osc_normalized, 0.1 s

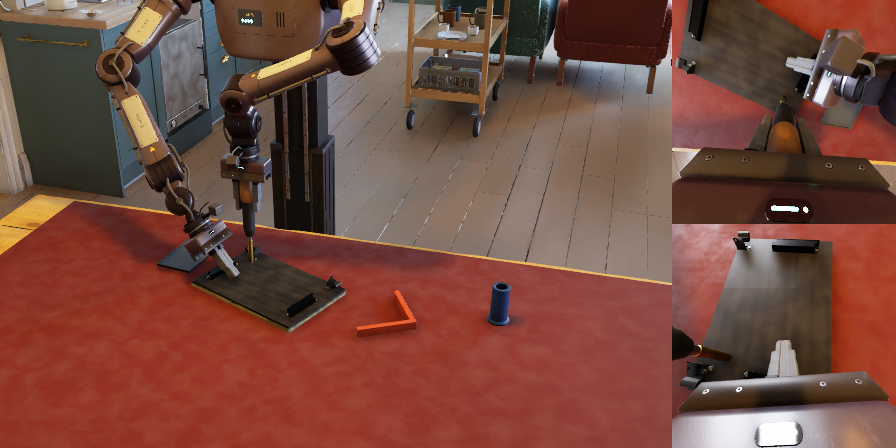R 441 15 31, 12 64 -76, 99 -17 1, 0. L 357 28 171, 2 0 -100, 0 -100 0, 34. Base. Camera 1922 746 1007, -85 -27 -46, -30 95 -1

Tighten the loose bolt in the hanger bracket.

[0.000, 0.000, 0.000, 0.000, 0.000, 0.000, 1.00, -0.014, 0.007, 0.045, 0.000, 0.000, 0.000, 1.00, 0.000, 0.000, 0.000]
